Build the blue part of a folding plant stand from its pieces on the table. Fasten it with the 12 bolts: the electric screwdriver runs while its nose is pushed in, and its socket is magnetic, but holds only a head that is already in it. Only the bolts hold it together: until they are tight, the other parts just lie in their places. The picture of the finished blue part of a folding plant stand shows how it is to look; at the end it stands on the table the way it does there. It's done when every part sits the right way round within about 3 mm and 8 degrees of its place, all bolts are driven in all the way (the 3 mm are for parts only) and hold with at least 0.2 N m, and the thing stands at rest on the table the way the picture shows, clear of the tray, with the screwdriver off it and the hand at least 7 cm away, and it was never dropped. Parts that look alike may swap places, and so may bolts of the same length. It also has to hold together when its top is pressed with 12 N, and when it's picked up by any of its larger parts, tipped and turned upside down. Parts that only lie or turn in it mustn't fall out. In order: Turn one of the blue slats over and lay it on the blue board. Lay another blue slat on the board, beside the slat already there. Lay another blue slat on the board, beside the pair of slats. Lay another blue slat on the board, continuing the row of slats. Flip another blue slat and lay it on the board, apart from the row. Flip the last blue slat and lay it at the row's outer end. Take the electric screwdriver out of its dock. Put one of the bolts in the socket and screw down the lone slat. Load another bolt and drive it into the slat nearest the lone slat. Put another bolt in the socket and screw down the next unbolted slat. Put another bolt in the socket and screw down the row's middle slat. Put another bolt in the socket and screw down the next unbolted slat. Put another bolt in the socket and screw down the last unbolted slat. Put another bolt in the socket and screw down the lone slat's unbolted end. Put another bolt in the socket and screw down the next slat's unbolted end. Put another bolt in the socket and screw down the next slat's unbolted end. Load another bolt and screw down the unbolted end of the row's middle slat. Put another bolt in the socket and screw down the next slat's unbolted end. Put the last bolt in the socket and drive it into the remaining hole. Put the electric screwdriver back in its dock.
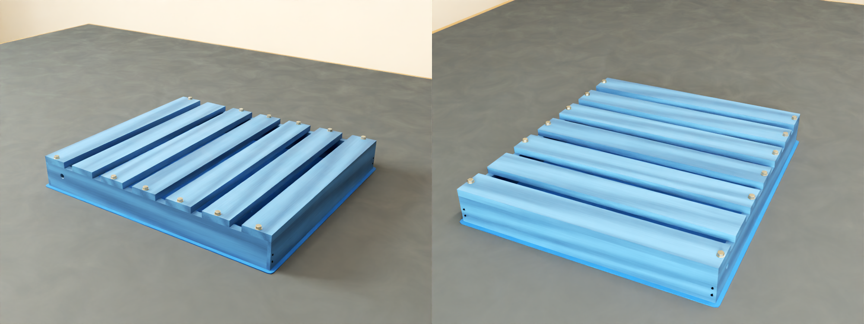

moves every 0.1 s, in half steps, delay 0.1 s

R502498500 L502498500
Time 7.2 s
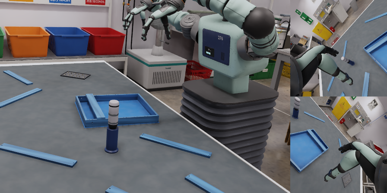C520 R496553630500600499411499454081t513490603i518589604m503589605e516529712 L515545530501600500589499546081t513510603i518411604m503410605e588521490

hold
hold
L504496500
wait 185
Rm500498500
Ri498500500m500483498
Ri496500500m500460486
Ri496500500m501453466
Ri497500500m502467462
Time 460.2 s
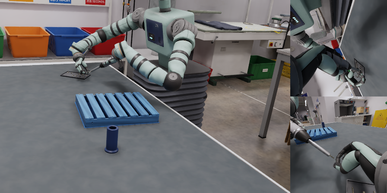C520 R433629676569564467460496408000t515534590i516543591m506537557e437592779 L460608666423555533458497409026t513482604i520444605m506443605e542605599

hold
L504494500
L506492498
L510490494502496498500
L512486488502492494500
L512484480504486490500
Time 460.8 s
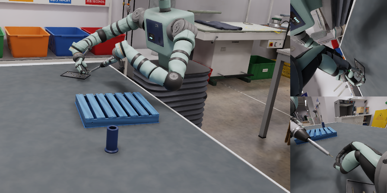C520 R433629676569564467460496408000t515534590i516543591m506537557e437592779 L462607665423556532460498408026t513482604i520444605m506443605e544604598

L508484472506478486500
L506484468508474484500
L506482466508472482500
R500498502 L506484466508472480500
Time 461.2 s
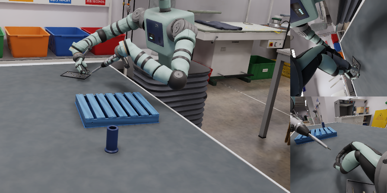C520 R433629676569564467460496408000t515534590i516543591m506537557e437592779 L463605658425563522477507403026t513482604i520444605m506443605e549600594

R498500502 L506484466508472482500
R500496492498504498500t500498501i500501500 L506484466508472482500
R506492480498508496500t498490502i498511501m500500502 L506484464508472480500
R518484464496510496500t497482502i497519500 L504484464508470480500
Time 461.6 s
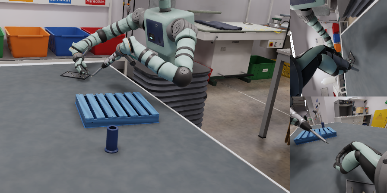C520 R433629675569563465458495409000t515533590i516544592m506537557e437592778 L464602650432573511500515401026t513482604i520444605m506443605e553594589

R530472446496514494500t499480501i498519500 L504484466508470482500
R539464430494518492500t499486499i498515499m499500504 L504484466508472482500
R543462422494520490500 L504484464508472482500
R545462420494522490500t500497499 L504484464508472482500e508476488
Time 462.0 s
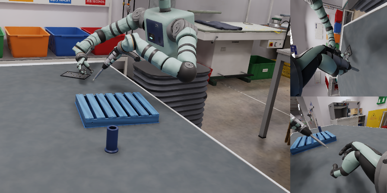C520 R439623661568558455448495415025t513513591i513565592m505537561e435591770 L465600642442582501525519405026t513482604i520444605m506443605e556587586

R547460422494522490500 L504484466508472480500
R549458422492520490500 L504482466508470480500
R551458420492520490500 L504482466508470482500
R549460420494522490500 L504482466508472482500
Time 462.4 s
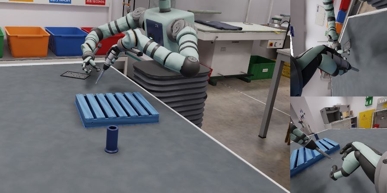C520 R450615643565550443436496424028t513511590i513568591m505537563e434592757 L466597633456590496549520415026t513482604i520444605m506443605e558580583

R545460422494524490500 L504482464508472482500
R539464428492522492500 L502484464508472480500
R536466434494520492500 L504484464506472480500
R528474450496516494500 L504482464506470482500
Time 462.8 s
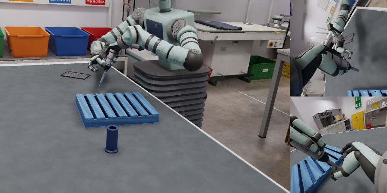C520 R459607625559543431425498434028t513511590i513568591m505537563e446604740 L467595625471596494569516429026t513482604i520444605m506443605e559571581

R520482470496510496500 L502482466508470482500
R510488486498506498500 L502484466508472480500
L502484466508472480500
L502488470506474484500
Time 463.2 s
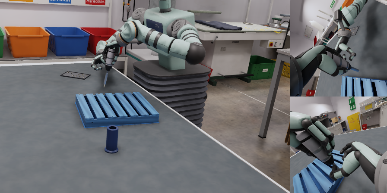C520 R463603618556540427420500439028t513511590i513568591m505537563e451607735 L468592616487599495585508447026t513482604i520444605m506443605e560564580

L502494474504478486500
R502498502 L502502482504484490500
L502506492502492494500
L502510496500496496500t502474492
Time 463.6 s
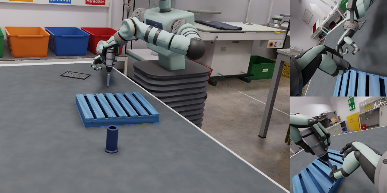C520 R463604618555540427420500440028t513511590i513568591m505537563e451607735 L468593611497600499592502461026t513482604i520444605m506443605e559561580

L502508500
hold
hold
hold
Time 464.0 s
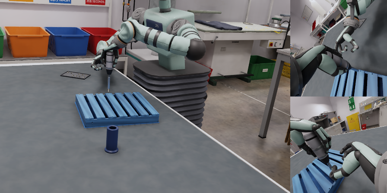C520 R463604618555540427420500440028t513511590i513568591m505537563e451607735 L469595610499600499592501462026t513482604i520444605m506443605e560562580

hold
hold
Lt503474492
hold
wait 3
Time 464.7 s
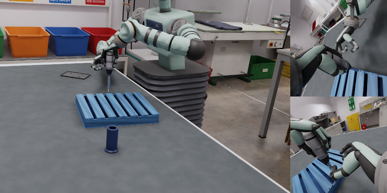C520 R463604618555540427420500440028t513511590i513568591m505537563e451607735 L469595610499600499592501462026t513482604i520444605m506443605e560562580

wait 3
L502496504
L502500504
L502502504
L502504506
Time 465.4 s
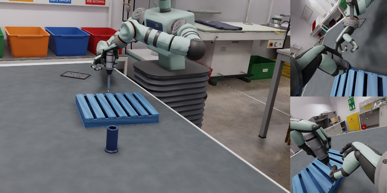C520 R463604618555540427420500440028t513511590i513568591m505537563e451607735 L469595610499600498592501462026t513482604i520444605m506443605e560562580

L502504506
L502502504
L502500504
hold
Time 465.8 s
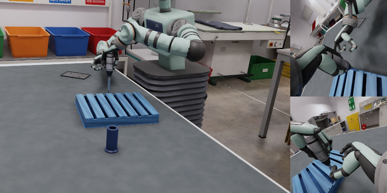C520 R463604618555540427420500440028t513511590i513568591m505537563e451607735 L469597611499600499592501462026t513482604i520444605m506443605e560563580

hold
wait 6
L500498502
L500500502
L500500502
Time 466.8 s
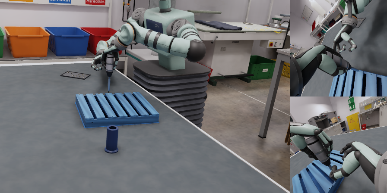C520 R463604618555540427420500440028t513511590i513568591m505537563e451607735 L469598611499600499592501462026t513482604i520444605m506443605e560564580

L502500504
hold
hold
hold
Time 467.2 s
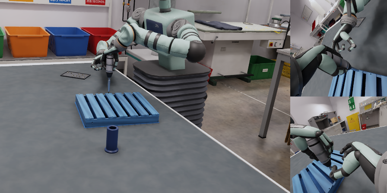C520 R463604618555540427420500440028t513511590i513568591m505537563e451607735 L469598611499600499592501462026t513482604i520444605m506443605e560564580

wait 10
R502496502
R506500498
R514504492 L502496502
R520508482 L502498502500500502500
R524512476 L502500502
